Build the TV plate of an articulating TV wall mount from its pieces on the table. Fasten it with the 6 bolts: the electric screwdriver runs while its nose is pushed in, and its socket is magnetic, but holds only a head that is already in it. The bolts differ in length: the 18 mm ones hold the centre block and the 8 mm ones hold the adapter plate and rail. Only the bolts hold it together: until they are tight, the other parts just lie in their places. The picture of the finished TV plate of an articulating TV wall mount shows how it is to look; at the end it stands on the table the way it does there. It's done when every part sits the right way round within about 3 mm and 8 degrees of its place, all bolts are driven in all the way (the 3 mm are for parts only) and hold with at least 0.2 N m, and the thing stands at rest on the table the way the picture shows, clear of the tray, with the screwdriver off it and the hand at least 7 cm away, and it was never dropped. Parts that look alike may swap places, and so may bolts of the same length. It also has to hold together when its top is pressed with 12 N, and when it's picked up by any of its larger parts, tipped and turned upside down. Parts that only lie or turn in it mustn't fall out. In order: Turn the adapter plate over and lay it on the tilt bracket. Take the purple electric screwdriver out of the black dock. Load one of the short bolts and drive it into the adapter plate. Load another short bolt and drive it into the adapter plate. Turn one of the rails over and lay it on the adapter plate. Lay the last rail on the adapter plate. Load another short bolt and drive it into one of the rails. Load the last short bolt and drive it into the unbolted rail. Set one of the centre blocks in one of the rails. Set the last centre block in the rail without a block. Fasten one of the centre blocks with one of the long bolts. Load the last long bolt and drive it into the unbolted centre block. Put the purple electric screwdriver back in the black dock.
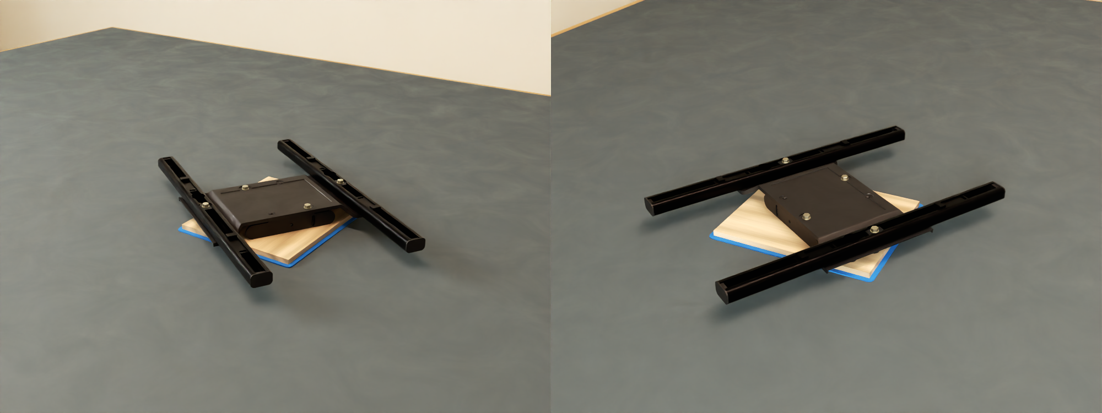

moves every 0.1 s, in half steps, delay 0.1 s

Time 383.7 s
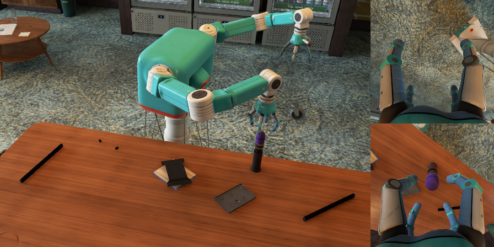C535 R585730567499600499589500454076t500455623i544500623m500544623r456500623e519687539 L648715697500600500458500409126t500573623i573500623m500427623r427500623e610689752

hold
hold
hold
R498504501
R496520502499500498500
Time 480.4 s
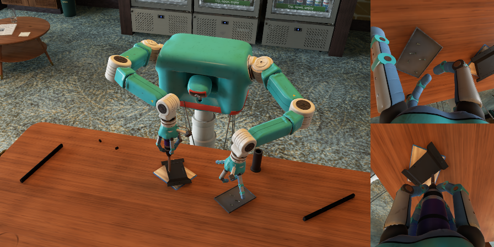C535 R490748551500600500405500470027t500482623i520500622m500522622r480500622e437683600 L549766522483598505413488452011t500512611i596500609m500488611r403500608e619709559

Rt499523486i464509472m498459465r540508466 L504498486502464491500t500501500m500499500
Rt499523486i464509472m498459465r540508466 L504498486502464491500
Rt499523486i464509472m498459465r540508466 L503498487502466491500
Rt499523486i464509472m498459465r540508466 L503498487499466490500
Rt499523486i464509472m498459465r540508466 L503498489499464490500m500499500
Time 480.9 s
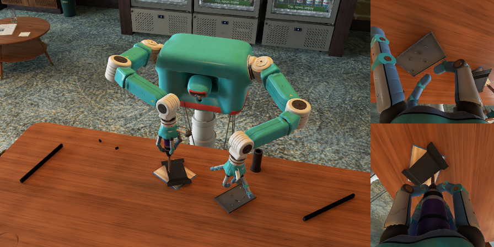C535 R490748551500600500405500470027t500482623i520500622m500522622r480500622e437683600 L550766517491600503433496426013t500513611i596500609m500487611r403500608e614708558

Rt499523486i464509472m498459465r540508466 L503498489500464492500
Rt499523486i464509472m498459465r540508466 L504500486500466492500t500501500
Rt499523486i464509472m498459465r540508466 L504504486498466492500
Rt499523486i464509472m498459465r540508466 L503516489498468494500
Rt499523486i464509472m498459465r540508466 L502538491499476496500
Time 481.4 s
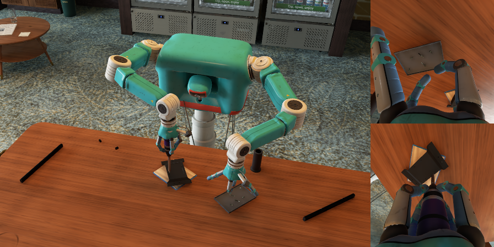C535 R490748551500600500405500470027t500482623i520500622m500522622r480500622e437683600 L551768513498600501461500408014t500514611i596500609m500486611r403500608e610708557

Rt499523486i464509472m498459465r540508466 L501552496499486496500
Rt499523486i464509472m498459465r540508466 L500548500
Rt499523486i464509472m498459465r540508466 L501534502
Rt499523486i464509472m498459465r540508466
Rt499523486i464509472m498459465r540508466 L501502502
